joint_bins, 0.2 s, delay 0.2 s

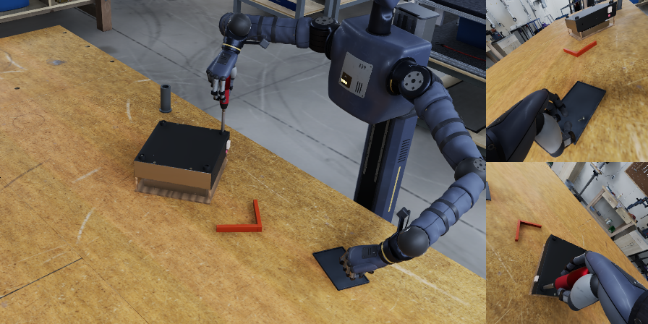R joints 83 52 -63 116 76 -85 35, 506 -171 257, -7 -5 -100, 90 43 -8, 22, tips 16 29 123, 24 66 125, 6 66 124, -11 43 56, -22 42 51. L joints 35 67 -37 65 113 -74 -57, 488 479 29, -19 -20 -96, -73 69 0, 3, tips 18 -34 107, 18 -60 108, 6 -43 74, -10 -40 66, -21 -39 60. Torso joints 625. Base. Camera 1475 1273 1152, -49 -67 -55, -83 56 6

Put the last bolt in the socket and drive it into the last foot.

127 128 128 129 127 129 128 17 129 136 123 128 124 126 128 124 126 128 128 128 128 128 128 128 128 128 128 128 128 128 7 128 128 128 128 128 128 128 128 128 128 128 128 128 128 128 128 128 128 128
